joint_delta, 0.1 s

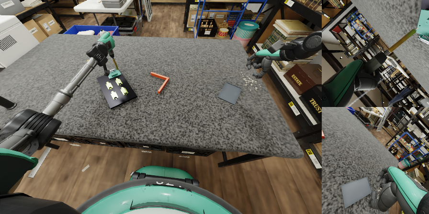R joints 60 65 -46 93 68 -63 12, 589 -354 163, 0 0 -100, 98 17 -1, 17, tips 17 25 107, 17 69 108, 7 44 74, -10 40 66, -22 39 60. L joints 46 37 -30 77 -18 -32 -29, 743 409 205, 63 77 -5, -77 63 10, 0, tips 34 -64 103, 20 -40 66, 5 -39 66, -10 -35 61, -22 -33 58. Torso joints 230. Base. Camera 137 8 508, 55 7 -83, 10 -99 -1

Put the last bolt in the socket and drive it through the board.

R499501500501500500500501t500500500i500500500m500500500r500500500l500500500 L497501501503501498501500t500499499i501492492m500493493r500493492l501493490 B500500500
